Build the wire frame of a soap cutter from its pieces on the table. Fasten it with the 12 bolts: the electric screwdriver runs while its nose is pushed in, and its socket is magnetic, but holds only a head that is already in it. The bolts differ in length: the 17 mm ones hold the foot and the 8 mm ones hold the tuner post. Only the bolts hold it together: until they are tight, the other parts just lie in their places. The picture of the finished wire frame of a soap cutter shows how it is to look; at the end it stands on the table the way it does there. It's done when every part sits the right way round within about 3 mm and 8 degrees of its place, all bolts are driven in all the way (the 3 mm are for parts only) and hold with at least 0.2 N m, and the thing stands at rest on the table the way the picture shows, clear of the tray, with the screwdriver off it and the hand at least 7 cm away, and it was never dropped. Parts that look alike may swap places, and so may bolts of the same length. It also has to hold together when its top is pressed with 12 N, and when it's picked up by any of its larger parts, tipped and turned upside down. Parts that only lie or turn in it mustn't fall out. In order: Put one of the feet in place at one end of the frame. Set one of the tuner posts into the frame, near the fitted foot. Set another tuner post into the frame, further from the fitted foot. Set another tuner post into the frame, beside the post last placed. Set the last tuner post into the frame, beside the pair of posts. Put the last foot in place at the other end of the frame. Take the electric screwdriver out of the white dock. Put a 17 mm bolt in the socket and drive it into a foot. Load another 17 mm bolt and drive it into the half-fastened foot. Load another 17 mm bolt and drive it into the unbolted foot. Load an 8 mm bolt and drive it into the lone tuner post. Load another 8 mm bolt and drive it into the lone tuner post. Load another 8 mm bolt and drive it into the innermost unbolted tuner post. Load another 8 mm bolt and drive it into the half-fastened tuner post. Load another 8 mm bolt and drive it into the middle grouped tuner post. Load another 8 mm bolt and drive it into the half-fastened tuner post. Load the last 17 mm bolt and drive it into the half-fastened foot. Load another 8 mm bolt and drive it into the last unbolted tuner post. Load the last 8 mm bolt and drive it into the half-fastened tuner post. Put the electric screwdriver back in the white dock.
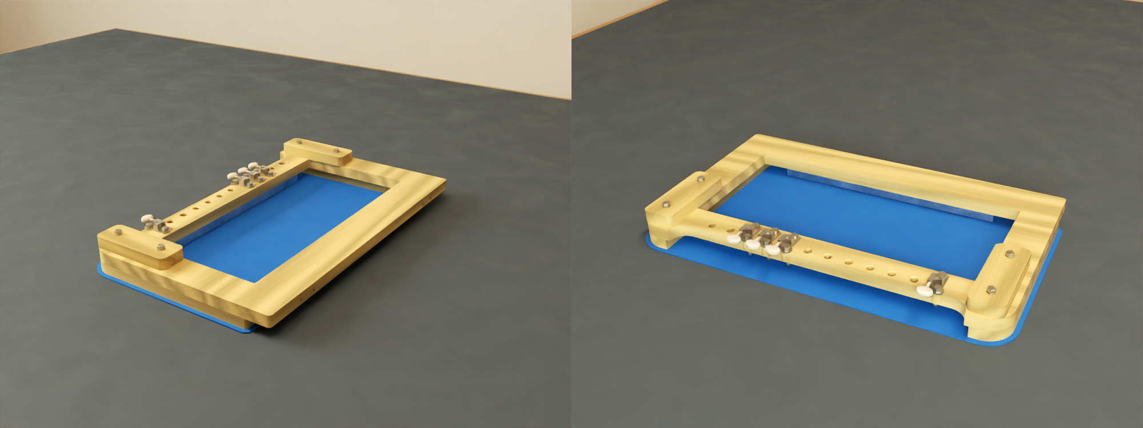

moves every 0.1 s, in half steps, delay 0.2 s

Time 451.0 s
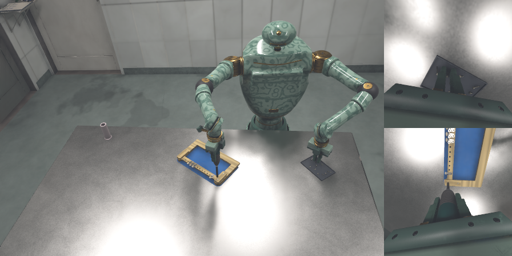C541 R498770499499600501544500590036e490717571 L630817525501600500574499432011e688735559

hold
hold
hold
hold
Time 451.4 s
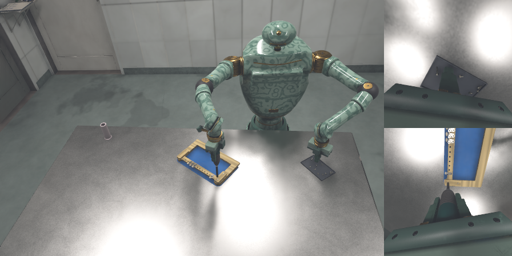C541 R498770499499600501544500590036e490717571 L630817525501600500574499432000e688735559

hold
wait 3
L502500502500500500511
hold
hold
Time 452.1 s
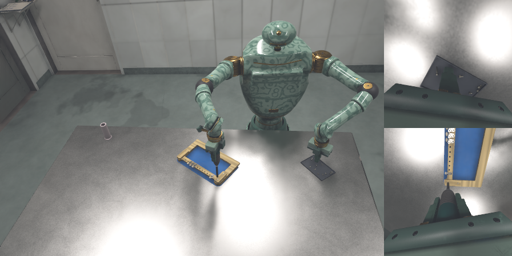C541 R498770499499600501544500590036e490717571 L630817525501600500574499432003e688735559

L500498502
L500496502
L500490502
L502484502
L502478502
L501472504
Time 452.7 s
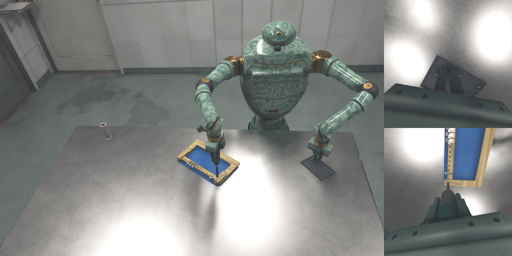C541 R498770499499600501544500590036e490717571 L630817525501600500574499432011e688734559

L501472504
L504474503
L504482503
L502488502
